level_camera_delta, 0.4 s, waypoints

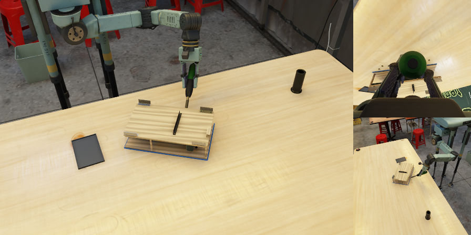R 33 863 1132, -2 92 -40, 95 -11 -28, 30. Base. Camera 1713, -2 68 73, 100 3 0

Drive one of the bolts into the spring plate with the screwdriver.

R500503499494516479471
